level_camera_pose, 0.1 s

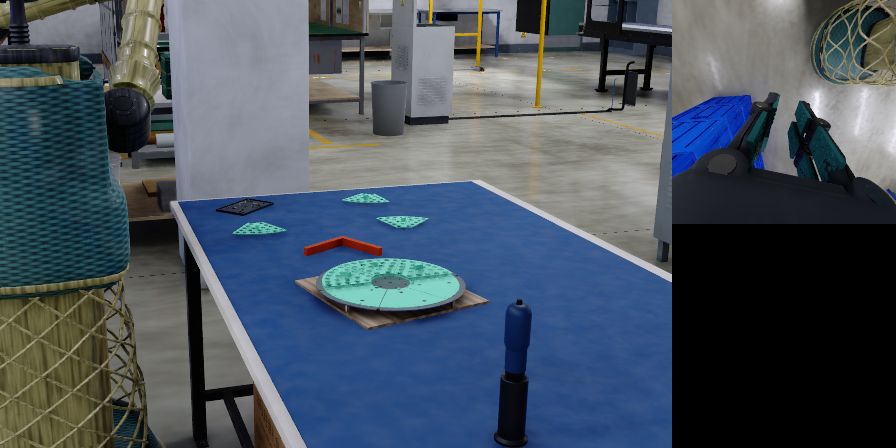R -992 370 2505, 0 100 0, -6 0 -100, 24. Base. Camera 646, 0 27 96, 100 0 0
R252592876500600500494500400024 B500500500

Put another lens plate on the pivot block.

R255592878500600500491500400024 B500500468
